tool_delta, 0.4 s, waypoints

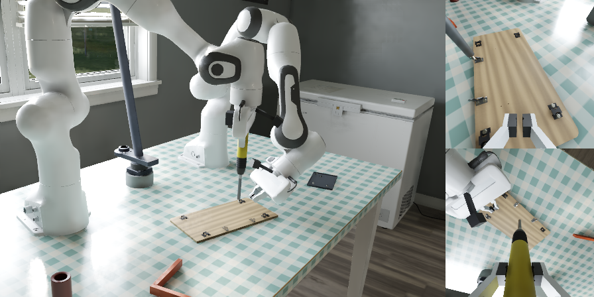R 78 368 1199, 1 100 0, -20 0 -98, 29. L 134 582 1286, -74 63 -26, -32 2 95, 7. Camera 635, 2 31 95, 100 -5 0

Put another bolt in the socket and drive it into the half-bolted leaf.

R481557527500500475471 L494494525493482505502
